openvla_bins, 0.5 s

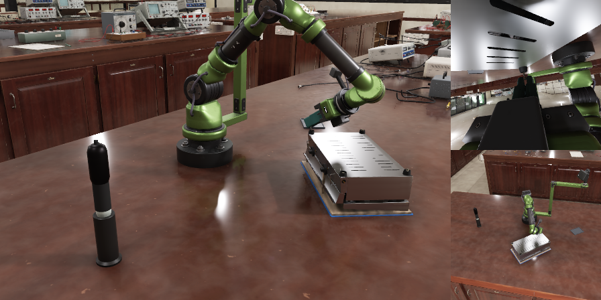R 243 -81 1202, -49 30 81, -80 21 -56, 6. Camera 479, 0 -94 -35

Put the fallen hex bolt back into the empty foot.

129 131 130 128 128 128 0
